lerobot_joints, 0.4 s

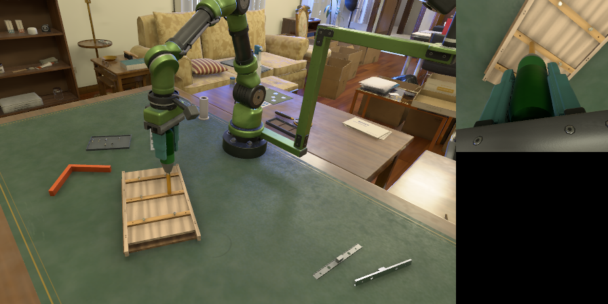R joints 1 16 16 101 -26 75 66, 391 84 939, 1 -1 -100, 94 34 0, 38. Camera 721 629 1331, -60 -60 -53, -73 69 5
{"j1.pos": 0.8, "j2.pos": 15.8, "j3.pos": 15.7, "j4.pos": 100.7, "j5.pos": -26.4, "j6.pos": 75.3, "j7.pos": 65.7, "grip.pos": 40}

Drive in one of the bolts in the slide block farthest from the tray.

{"j1.pos": 0.9, "j2.pos": 16.1, "j3.pos": 15.7, "j4.pos": 101.2, "j5.pos": -26.0, "j6.pos": 74.6, "j7.pos": 65.9, "grip.pos": 0}
